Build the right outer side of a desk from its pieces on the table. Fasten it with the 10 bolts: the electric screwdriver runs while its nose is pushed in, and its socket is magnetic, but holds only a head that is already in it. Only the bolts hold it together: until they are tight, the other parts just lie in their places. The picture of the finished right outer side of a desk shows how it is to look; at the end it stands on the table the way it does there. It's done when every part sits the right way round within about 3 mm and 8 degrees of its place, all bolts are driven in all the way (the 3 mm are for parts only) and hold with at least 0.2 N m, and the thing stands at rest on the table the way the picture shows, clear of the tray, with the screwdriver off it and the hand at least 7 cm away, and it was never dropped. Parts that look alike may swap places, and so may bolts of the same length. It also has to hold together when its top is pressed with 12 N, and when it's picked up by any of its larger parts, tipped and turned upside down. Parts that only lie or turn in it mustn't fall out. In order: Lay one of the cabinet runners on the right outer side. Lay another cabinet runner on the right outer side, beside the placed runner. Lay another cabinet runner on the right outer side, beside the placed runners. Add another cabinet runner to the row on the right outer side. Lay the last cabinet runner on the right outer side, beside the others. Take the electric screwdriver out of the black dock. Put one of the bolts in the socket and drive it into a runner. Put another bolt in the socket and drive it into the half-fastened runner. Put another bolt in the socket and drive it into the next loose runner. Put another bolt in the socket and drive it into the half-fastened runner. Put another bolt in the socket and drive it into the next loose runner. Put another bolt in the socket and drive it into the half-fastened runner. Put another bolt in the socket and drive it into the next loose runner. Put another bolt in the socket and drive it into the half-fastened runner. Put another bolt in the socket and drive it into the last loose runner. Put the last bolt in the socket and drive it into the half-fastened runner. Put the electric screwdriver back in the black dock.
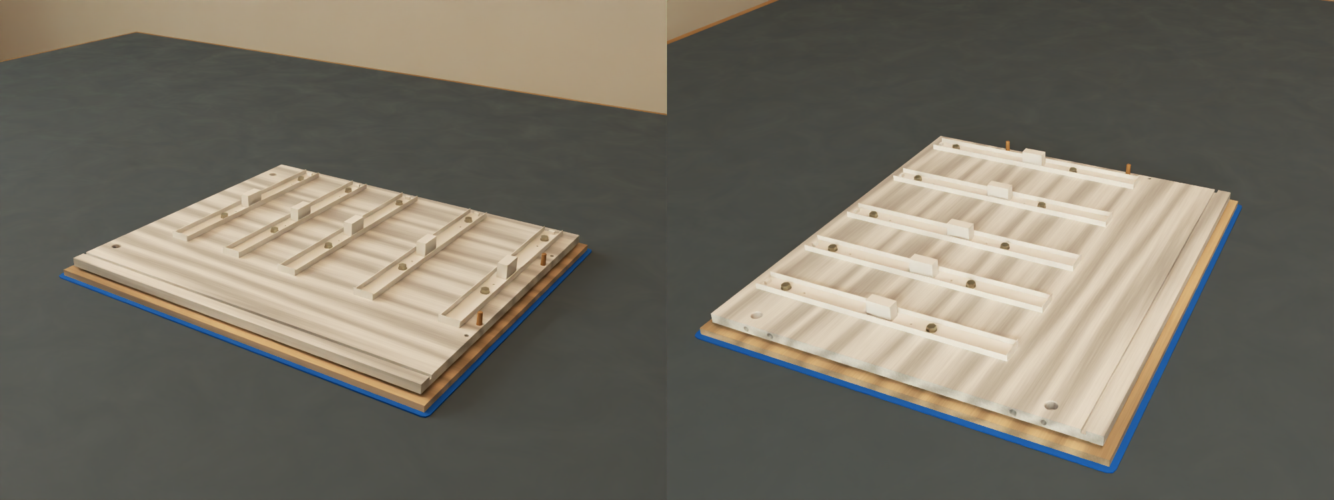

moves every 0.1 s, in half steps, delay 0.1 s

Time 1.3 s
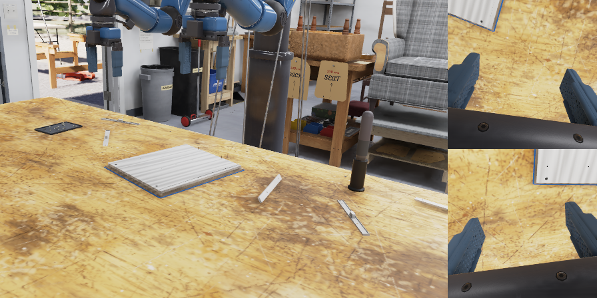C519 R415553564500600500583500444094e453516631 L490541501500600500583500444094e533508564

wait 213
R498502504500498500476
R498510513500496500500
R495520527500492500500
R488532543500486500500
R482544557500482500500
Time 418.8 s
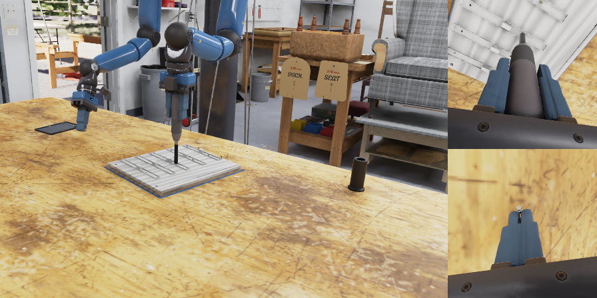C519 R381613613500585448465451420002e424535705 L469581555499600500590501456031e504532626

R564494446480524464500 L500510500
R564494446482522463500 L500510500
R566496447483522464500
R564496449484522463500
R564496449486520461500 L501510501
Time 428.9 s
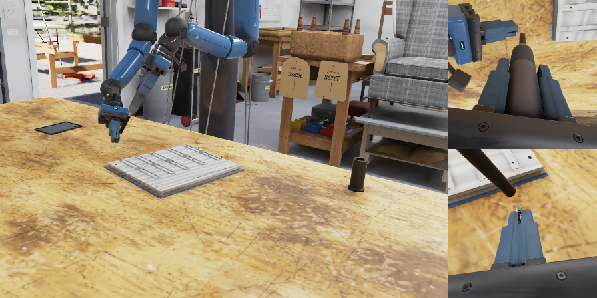C519 R417610583524557421412479457002e421534694 L437571588455587479543500410031e522534653

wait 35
L497500506499500501500
L495500513
L495500515496500501500
L494502514
L495504510
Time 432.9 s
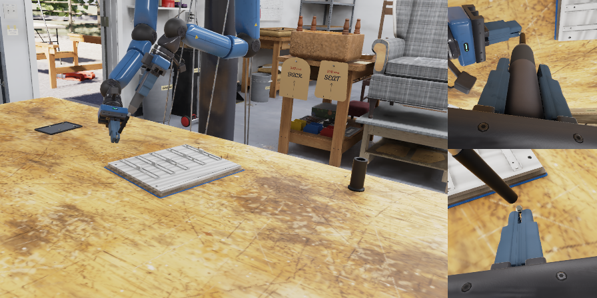C519 R417610583524556421412479457002e421534694 L436572591455586477543498410031e524534654

L497506503
R500498500 L499508499
R500500500 L499506499
L499504499
L497502500
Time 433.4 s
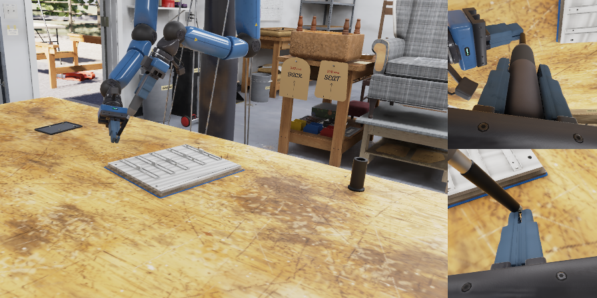C519 R416611583524557421412479457002e421534694 L435575591455586477543499410031e524534654

R501496501 L496500498
R501496501 L494498497
L492496497500500497500
L487496495502500496500
L479492489506500486500
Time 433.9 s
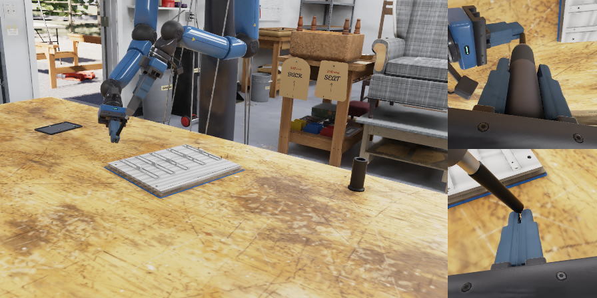C519 R416611583524557421412479458002e421534694 L433574590457587478543499410031e521534652

L469486485512500478500
L464486482512500475500
L464488482514494476500
L474490486516470485500
L485492492517444498500
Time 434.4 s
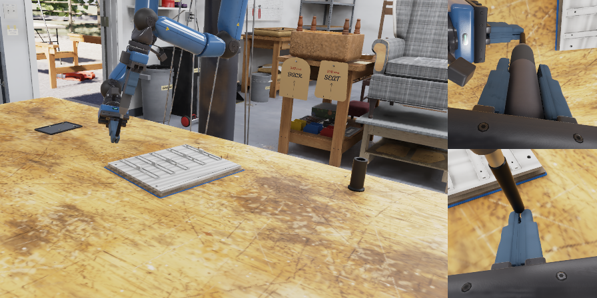C519 R416611583524557421412479458001e421534694 L425571586480597489552501415031e501533637

L494496497514430506500
L499496501512430508500
L501496501511430509500
L500498500512430510500
L499498499512430510500
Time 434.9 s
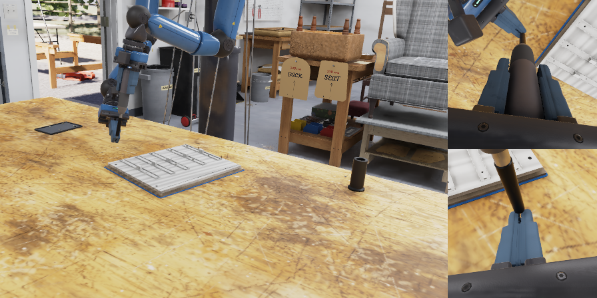C519 R417610583524557421412479458002e421534694 L425570586482598489593514467031e499533636

L497498500512430510500
L497496500511436509500
L496496498510448507500
L496496498505470506500
hold
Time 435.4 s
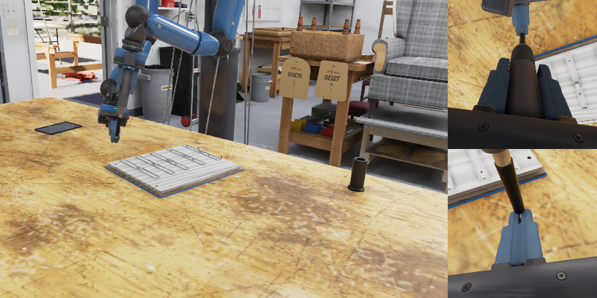C519 R416610583524557421412479458001e421534694 L424570586483598490596519519031e498533635

hold
hold
hold
hold
hold
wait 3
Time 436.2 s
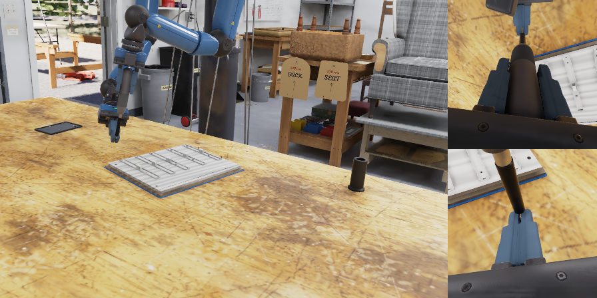C519 R416610583524556421412479458001e421534694 L424570586483598490596519520031e498533635

hold
hold
hold
hold
hold
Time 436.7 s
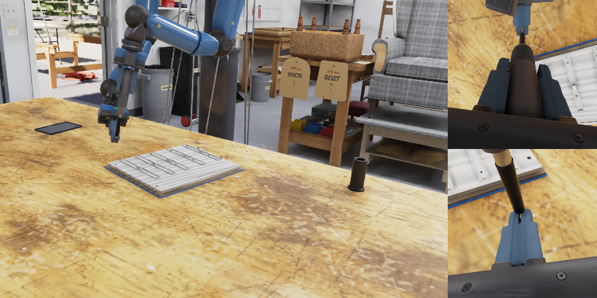C519 R416610583524556421412479458001e421534694 L424570586483598490596519520031e498533635

hold
hold
hold
hold
hold
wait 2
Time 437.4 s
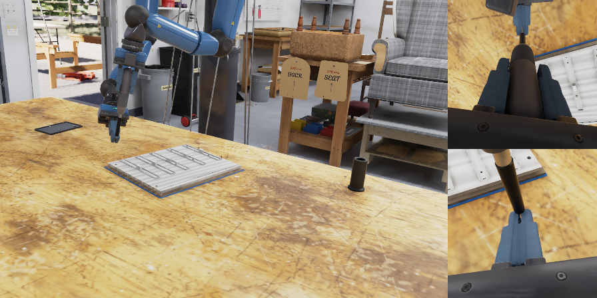C519 R416610583524556421412479458001e421534694 L424570586483598490596519519031e498533635

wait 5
R501500501500500500514 L500498500
R501500501500500500513 L503498503
L506498503
R500500500
R499502499 L504496502
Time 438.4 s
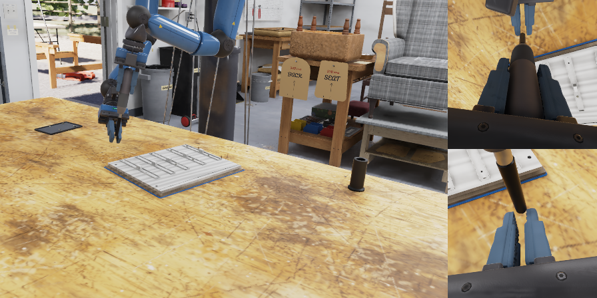C519 R417610583524557421412479458015e421534694 L425570586481598489596521519031e500533636

R496506501503500500500 L501492501
R490506507504500502500 L504486502
R474506516510500505500 L507482502499502499500
R458504531517500506500 L511482500500506497500
R440498547524500511500 L516484496499514496500
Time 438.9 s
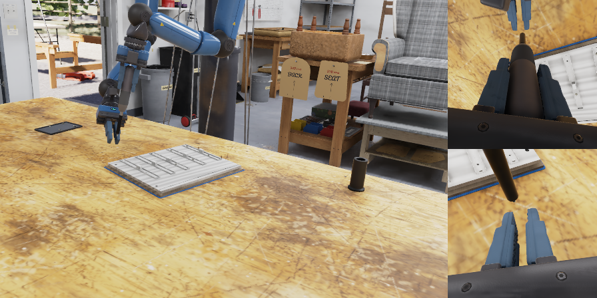C519 R412612586523562425412479456014e421534695 L426568586482598489596520518031e500533636

R426494558532500514503 L523488490497522494500
R417492566536500516500 L532496487497528491500
R414492569538502517500 L537504482499536490500
R412490570539502518500 L542510478500542489500
R411490569539500518495 L543512476499544487500
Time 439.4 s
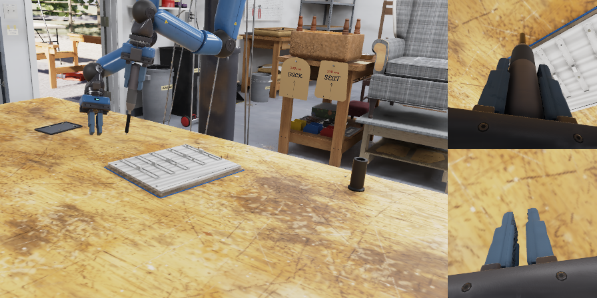C519 R391610604513584448415483451017e421534700 L434567582486599493599513491031e501533635

R411494569539500516500 L542514478499544487500
R411500572539500516500 L542514478502544487500
R411504572538500517500 L542514478503544489500
R412510573538500517500 L539514477502542490500
R412514573539500516500 L535514482502536493500
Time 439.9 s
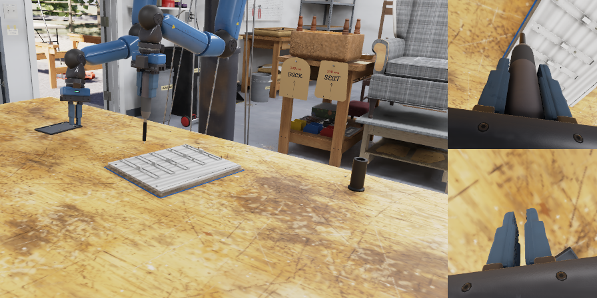C519 R367610624499598481417489446012e415533695 L446572576496600498587503450031e502533633

R412516573539500516500 L527514485503528494500
R412514573538500517500 L519512491502520496500
R417512569536500516500 L512508495500512497500
R426510561535500514500 L507506499500506497500
R439508549528500512500
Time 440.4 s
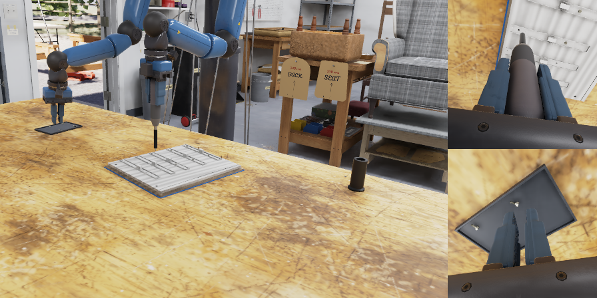C519 R343614644486598516417497444012e404530687 L451576572500600500575500434031e502533632

R458504531518498508500 L500498500
R475502517510498505500
R491500508506500503500
hold
hold
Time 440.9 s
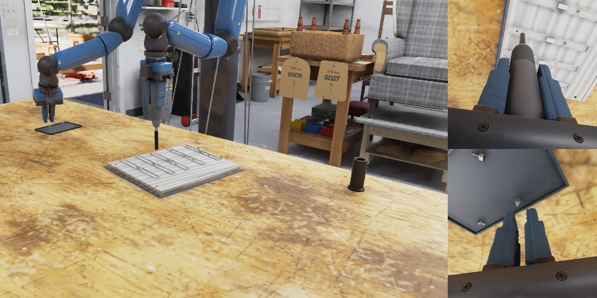C519 R335615650481594528417500444012e400528684 L451576572500600500575500433031e502533632

hold
hold
hold
hold
hold
R500498500
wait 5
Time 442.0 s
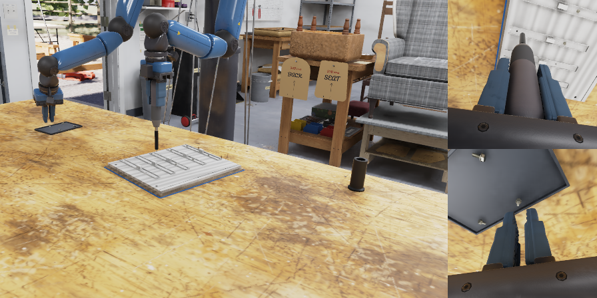C519 R335615650481594528418500443012e400528684 L451576572500600500575500433031e502533632

hold
hold
hold
hold
hold
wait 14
